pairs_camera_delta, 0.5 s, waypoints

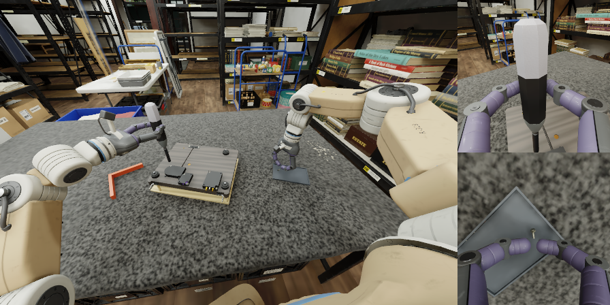R 227 65 674, -9 80 60, -53 -55 65, 6, tips 0 -12 130, 0 11 131. L -236 -85 495, 45 -48 76, 89 27 -36, 25, tips 0 20 145, 0 -21 146. Base. Head -28 39. Camera 1258, 0 -77 -63

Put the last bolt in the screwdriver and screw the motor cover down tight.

R: position x=+0 y=+14 z=+11 rotation rx=+0.4 ry=+1.0 rz=+0.9 grip=+1 thumb thumb_x=+0 thumb_y=+0 thumb_z=+0 index index_x=+0 index_y=+0 index_z=+0 | L: position x=+0 y=-1 z=+0 grip=-15 thumb thumb_x=+0 thumb_y=-31 thumb_z=-16 index index_x=+0 index_y=+43 index_z=-25
